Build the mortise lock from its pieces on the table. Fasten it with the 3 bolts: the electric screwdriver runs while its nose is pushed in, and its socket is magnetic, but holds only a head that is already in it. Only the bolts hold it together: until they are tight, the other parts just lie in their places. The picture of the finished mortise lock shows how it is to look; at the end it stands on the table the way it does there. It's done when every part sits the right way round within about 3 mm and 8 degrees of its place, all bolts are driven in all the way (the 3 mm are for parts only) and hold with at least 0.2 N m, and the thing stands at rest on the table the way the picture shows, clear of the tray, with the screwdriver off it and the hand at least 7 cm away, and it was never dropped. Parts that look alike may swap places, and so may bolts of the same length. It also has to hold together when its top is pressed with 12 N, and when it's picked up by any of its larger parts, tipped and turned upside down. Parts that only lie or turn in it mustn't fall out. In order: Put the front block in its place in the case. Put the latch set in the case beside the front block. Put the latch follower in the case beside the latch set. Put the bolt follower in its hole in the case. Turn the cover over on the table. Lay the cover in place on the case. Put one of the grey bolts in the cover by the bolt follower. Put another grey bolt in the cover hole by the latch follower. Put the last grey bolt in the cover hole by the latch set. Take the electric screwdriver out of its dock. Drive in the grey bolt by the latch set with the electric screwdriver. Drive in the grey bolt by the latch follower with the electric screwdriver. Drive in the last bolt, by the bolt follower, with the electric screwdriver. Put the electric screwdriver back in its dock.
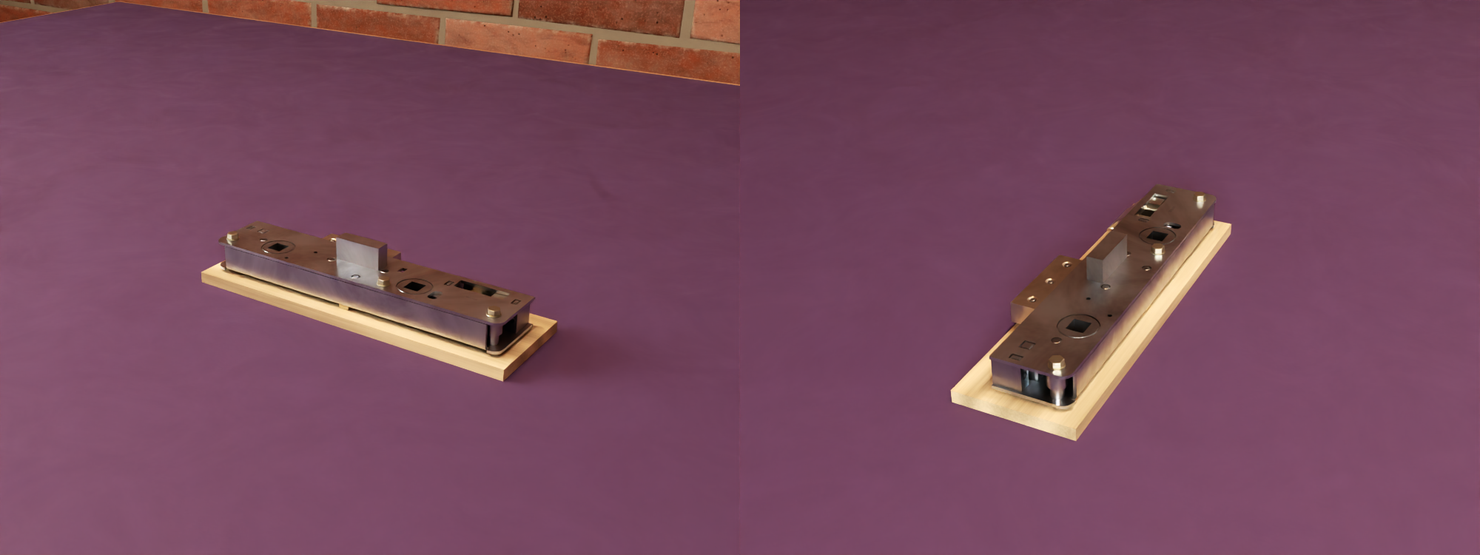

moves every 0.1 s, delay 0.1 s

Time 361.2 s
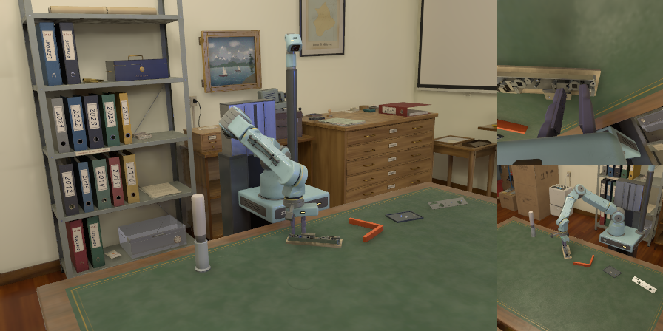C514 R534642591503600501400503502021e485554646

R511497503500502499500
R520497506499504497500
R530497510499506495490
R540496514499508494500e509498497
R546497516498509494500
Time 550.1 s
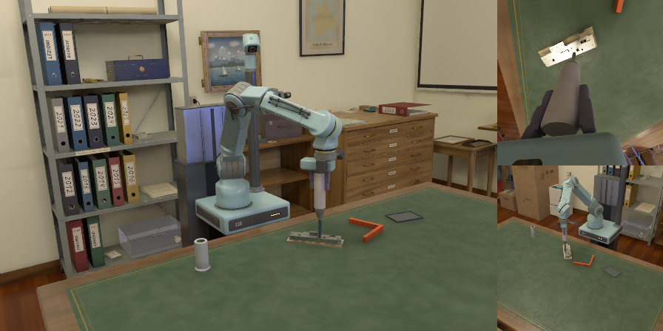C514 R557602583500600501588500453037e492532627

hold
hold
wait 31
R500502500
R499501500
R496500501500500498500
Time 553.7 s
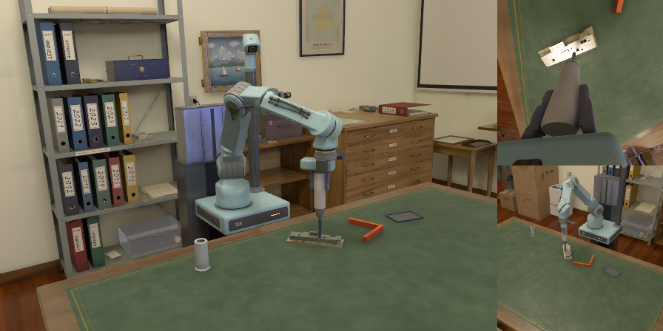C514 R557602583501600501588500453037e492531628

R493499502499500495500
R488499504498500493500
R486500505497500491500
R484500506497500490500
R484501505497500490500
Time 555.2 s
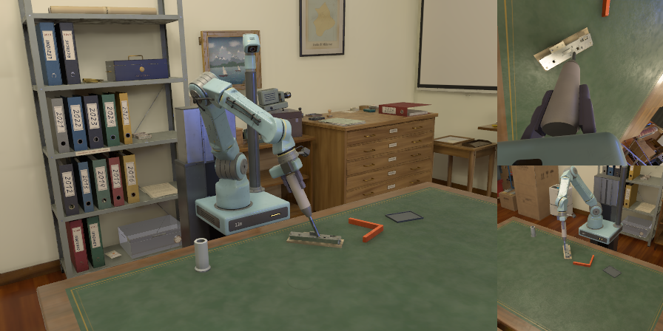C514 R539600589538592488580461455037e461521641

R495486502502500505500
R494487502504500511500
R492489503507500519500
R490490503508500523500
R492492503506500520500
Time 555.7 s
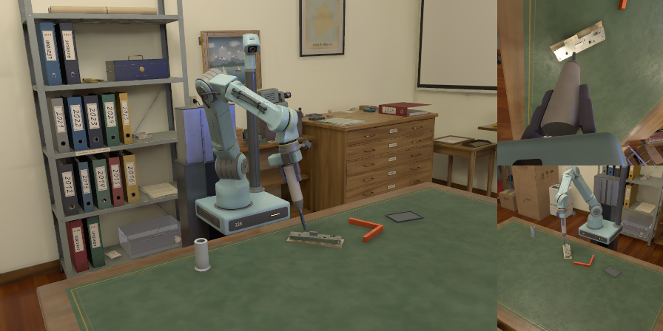C514 R535594590509600499588491453037e470519642

R495495502504500514500
hold
R499499500501500502500
R499499501
hold
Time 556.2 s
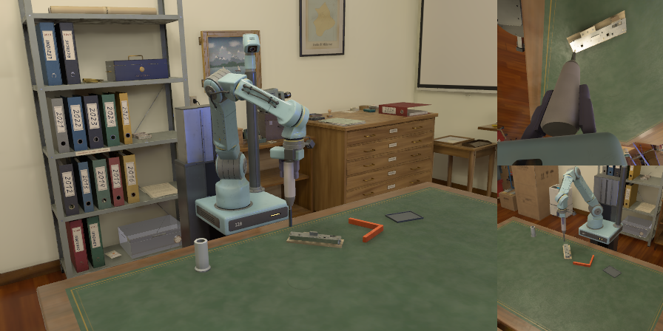C514 R534594591500600502588501453037e474520641

hold
R500498500
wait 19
R500501500
R499504499
R499506499
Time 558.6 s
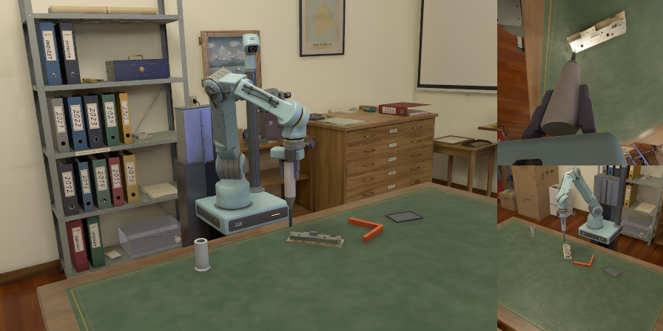C514 R534594591500600502588501452037e475520641

R500507500e497503495
R500506500
R500505500
R500504500
R500503500
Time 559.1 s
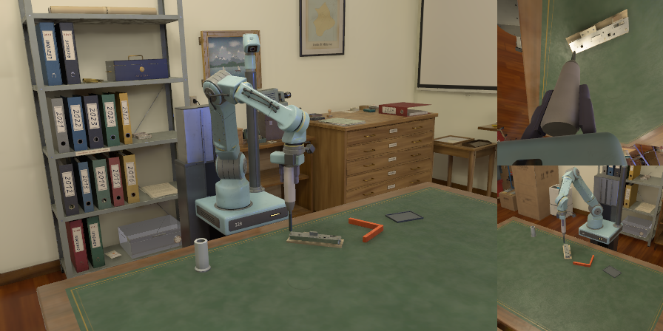C514 R534598590500600502588501452037e474522638

hold
R500500501
R500501501
hold
hold
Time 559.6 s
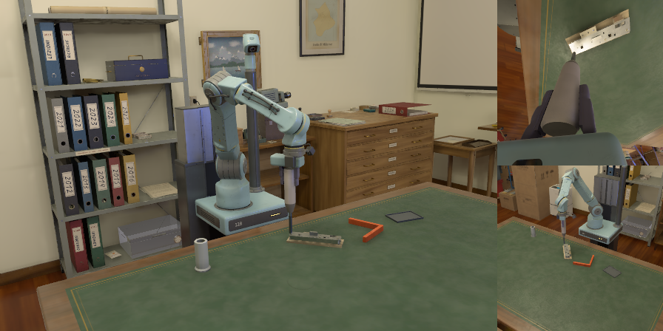C514 R534600590500600502588501453037e474522638

R501499501
hold
hold
hold
R499500500
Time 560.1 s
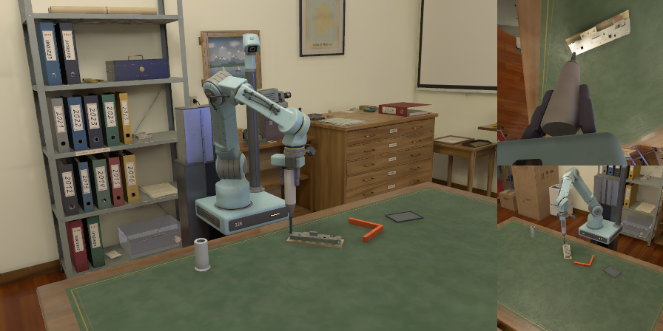C514 R534600591500600502588501453037e474522638

R499501500
R500502500
R500503500
R500504500
R499504500
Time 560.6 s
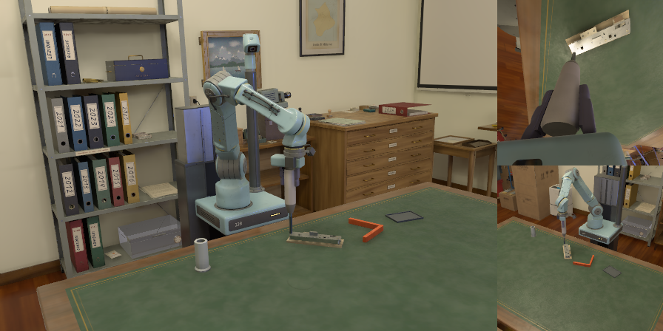C514 R534600591500600502588501452037e474522638

R500504500
R500503500
R500503500
hold
hold
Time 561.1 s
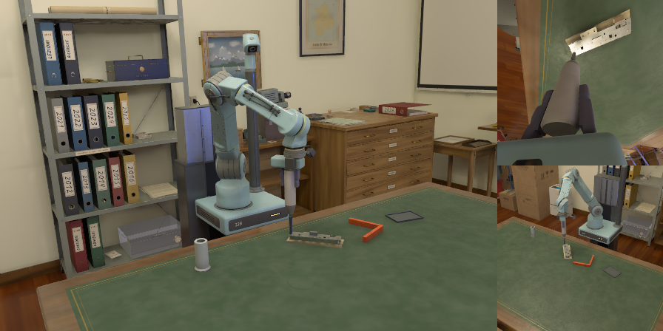C514 R534601591500600502588501452037e474522638

hold
hold
R499503500
hold
R500503500
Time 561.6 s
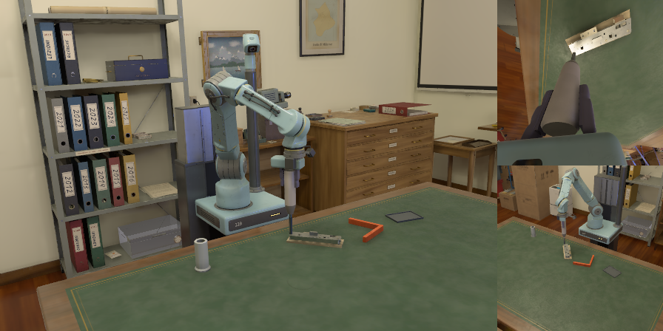C514 R534601591500600502588501452037e474522638

R500503500
hold
hold
R500503500
hold
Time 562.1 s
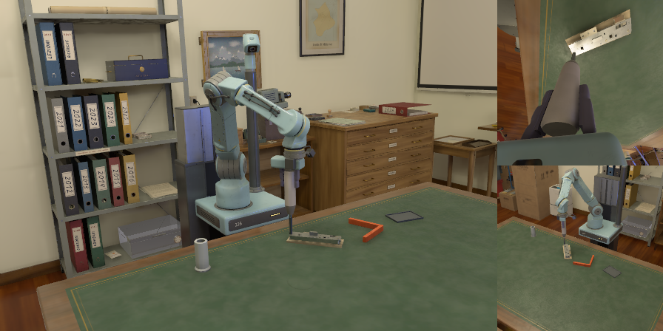C514 R534601591500600502588501452037e474522637

R500503500
hold
R499503500
hold
R500503500
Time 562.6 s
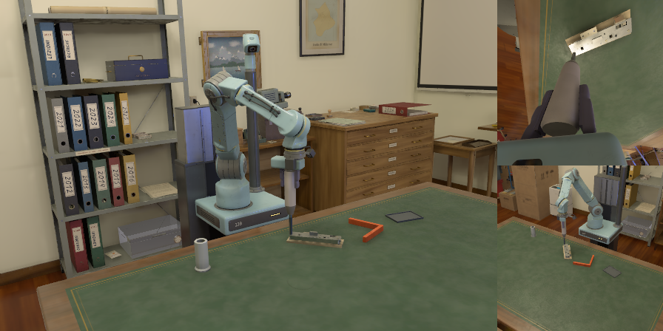C514 R534602591500600502588501452037e474522637

R500504500
hold
hold
hold
hold
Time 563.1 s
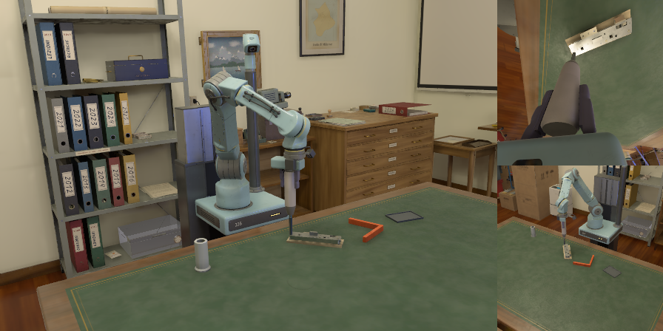C514 R534602591500600502588501452037e474522637

hold
hold
hold
hold
hold
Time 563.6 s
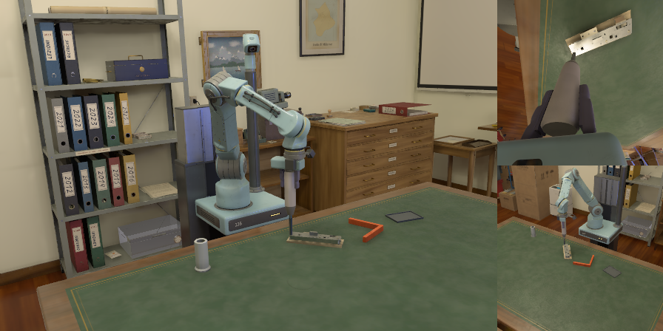C514 R534602591500600502588501453037e474522637

hold
hold
hold
hold
hold
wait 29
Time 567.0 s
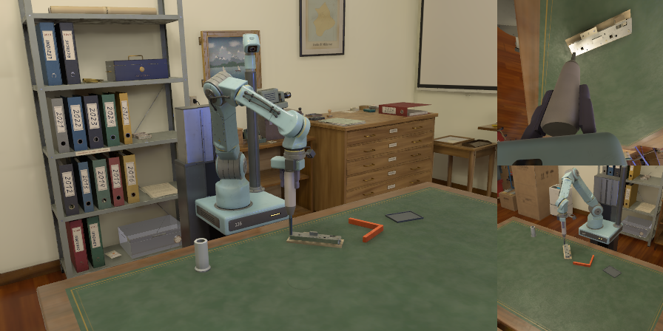C514 R534602591500600502588501452037e474522637

hold
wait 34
R500502500
R498501499501500498500
R495500498502500497500
R491500496503500494500
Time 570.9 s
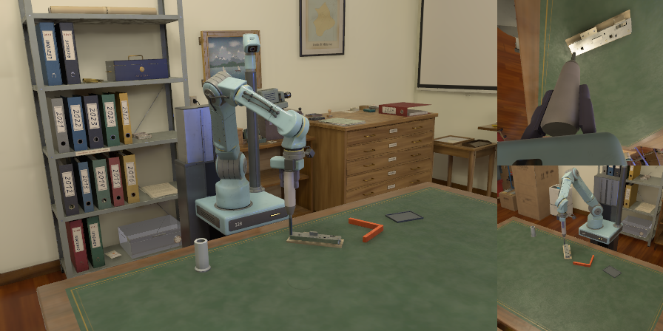C514 R533601590502600503588499453037e473522637

R487501494504500492500
R485502492505500490500
R485502492505500490500
R485503493505500490500e473511492
R485504493505500490500
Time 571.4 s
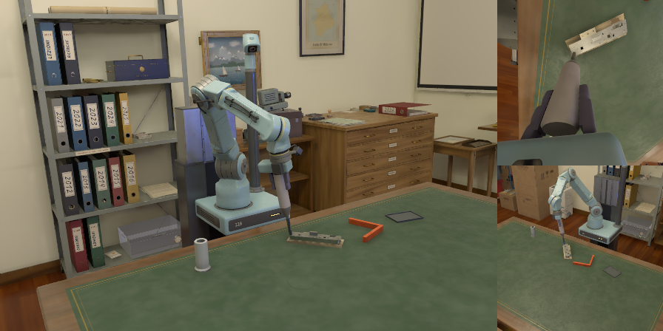C514 R525602586520597512587488452037e460526635

R485504492505500490500
R486504493505500491500
R489504494504500492500
R491502496503500494500
R494500497
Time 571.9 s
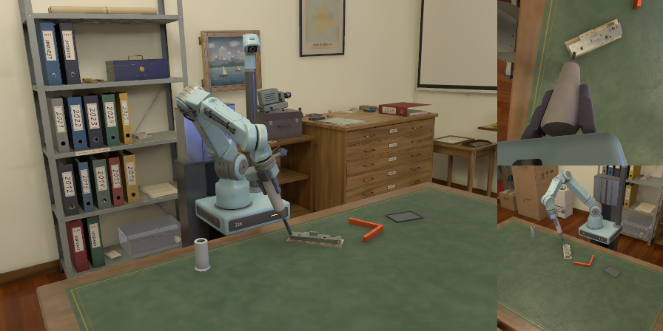C514 R518604583537591520584477450037e448532631

R497497499
R497493499500500500500
R496489498
R494485496
R491483494499500501500
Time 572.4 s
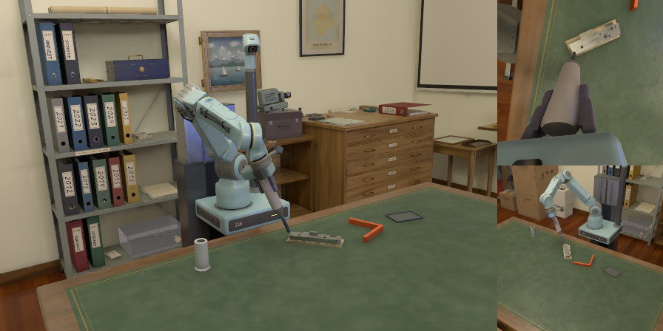C514 R516599582537591520584477450037e448531632

R482480488498500504500e499496505
R473477481498500506500
R466475476497500507500
R464474475496500507500
R463473475496500508500
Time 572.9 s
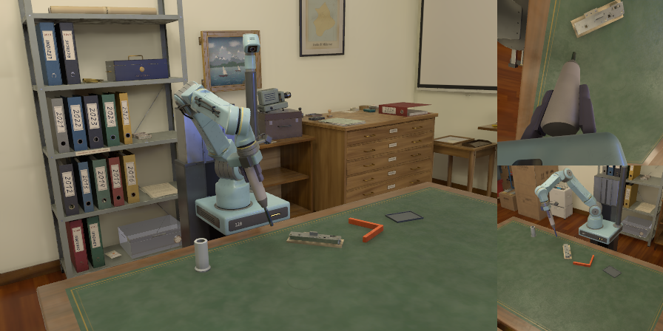C514 R501587572527595515586483452037e449529635

R463474475496500508500e502501498
R463474475496500508500
R461474475496500508500
R462478475496500508500
R460484474496500508500
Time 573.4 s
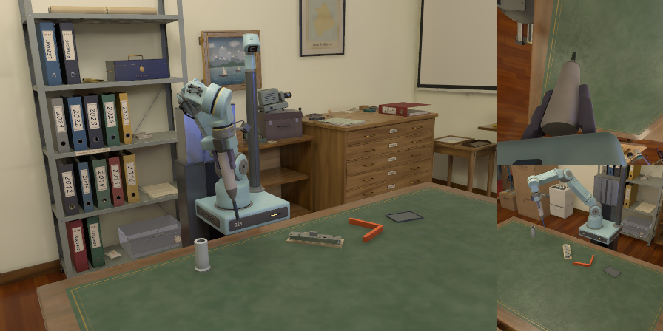C514 R478573557510599507588494453037e451530632

R461494474496500507500
R463500476496500507500
R471507481497501506500e495513488
R483515488
R491520494
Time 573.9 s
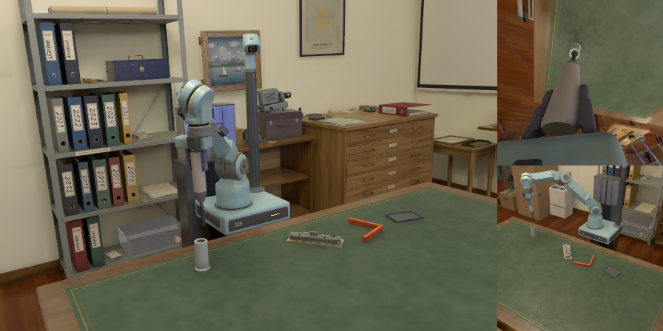C514 R464576547502600502588499452037e450536626

R497522499500500501500
R500524500
R500525500
R500526500
R500526501
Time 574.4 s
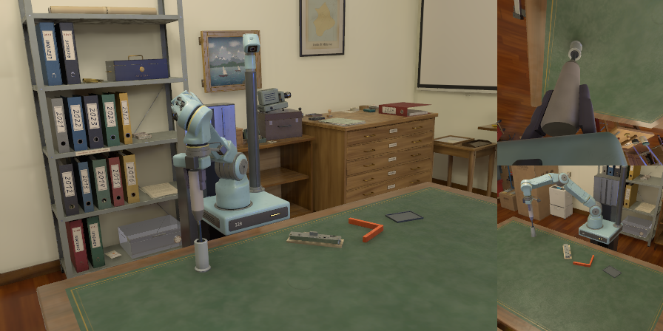C514 R463591546501600502588500452037e446539625

R500526501
R500525500e491508497
R500522500
R500517500
R500511501
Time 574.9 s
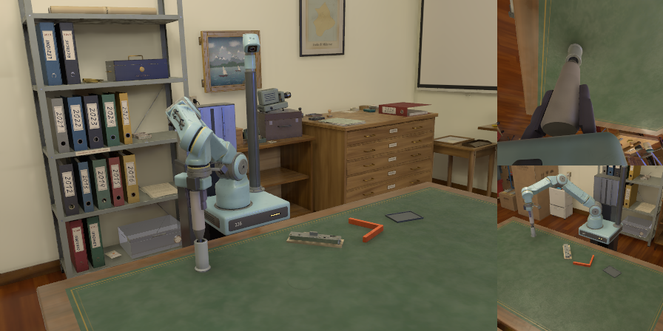C514 R463603546501600502588500452037e442542624

R500508501
R500504501
R499501501
R499500501
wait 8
R499501501501500501515
R499501501501500501509
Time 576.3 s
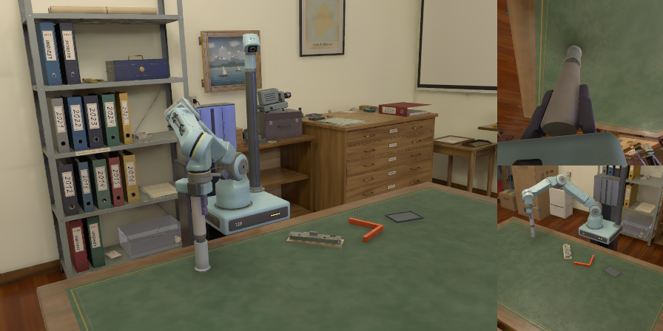C514 R463606546501600501588499452040e441543623

R499501500
hold
hold
hold
R501499500
R501494500
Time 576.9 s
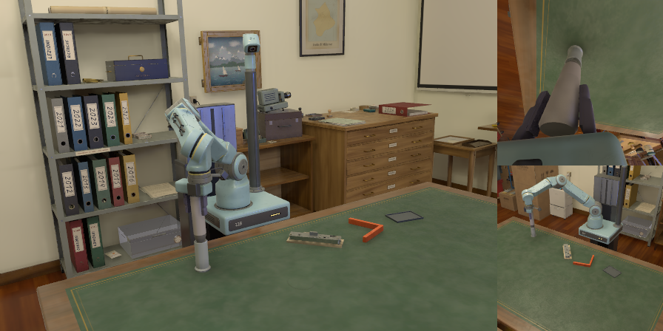C514 R463606546501600502588500452046e442543623

R501488500
R501480500
R500474500
R500471500
R501471500e506495503
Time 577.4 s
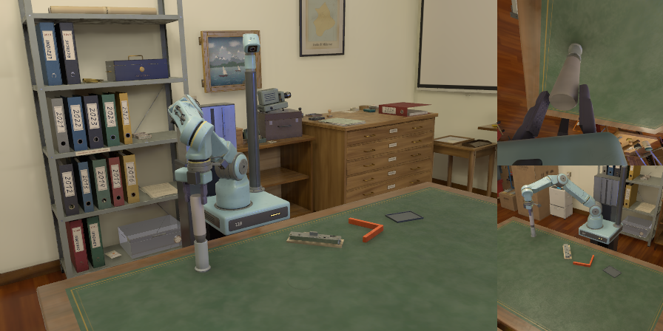C514 R464594546501600502588500452046e445539625

R501478499
R500486499
R500493500
hold
hold
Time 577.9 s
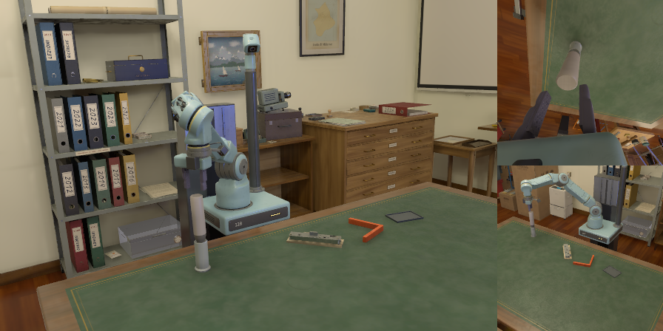C514 R464587546501600502588500452046e447538625

hold
hold
hold
hold
hold
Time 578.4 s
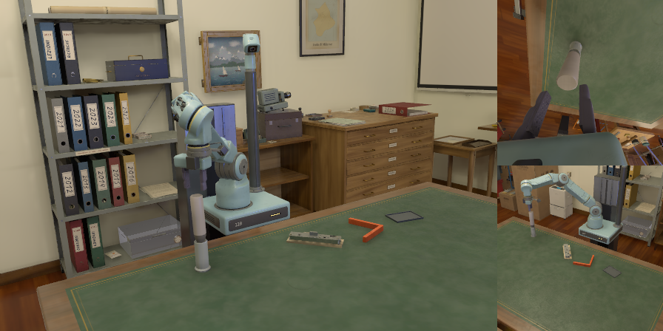C514 R464587546501600502588500452046e447538625

hold
hold
hold
hold
hold
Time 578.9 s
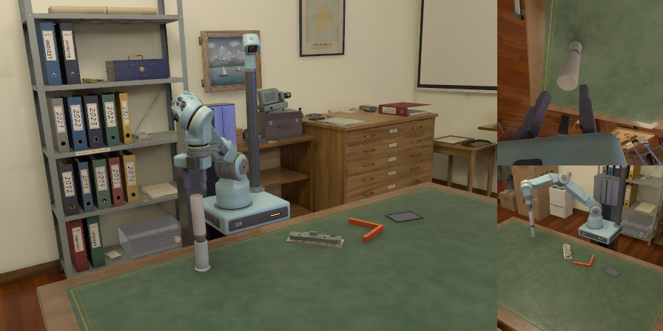C514 R464587546501600502588500452046e447538625

done
